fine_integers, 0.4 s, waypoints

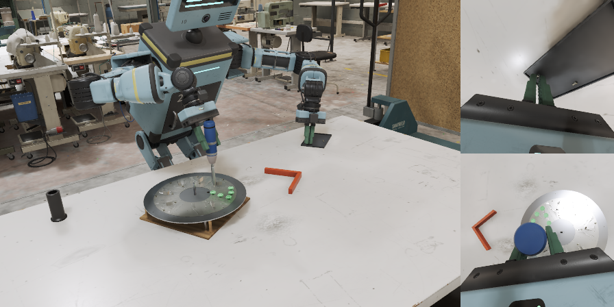R 594 -322 195, 50 0 -87, 0 -100 0, 34. L 529 234 19, 9 -24 -97, 57 81 -15, 6. Base. Camera 1489 -1026 645, -69 60 -39, 67 74 -6
59384,-32168,19487,30322,-11,8120,3388,52878,23435,1939,8803,28325,-3064,637,0,0,0

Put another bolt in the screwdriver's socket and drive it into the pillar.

59158,-32146,19489,30344,-15,8115,0,52878,23439,1938,8802,28330,-3066,1373,-7,5,1
